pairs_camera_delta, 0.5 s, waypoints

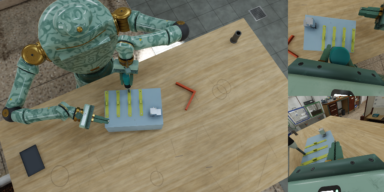R -185 123 1178, 94 25 23, -17 94 -31, 2. L -84 -68 1176, -3 72 69, -100 -7 4, 33. Base. Camera 1384, 0 -32 -95

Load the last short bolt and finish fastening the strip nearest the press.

R: position x=+0 y=+0 z=+0 grip=-2 | L: position x=+0 y=-1 z=-4 rotation rx=+0.2 ry=-0.3 rz=+0.2 grip=-33 | base forward=+0 left=+0 turn_left=+0.0
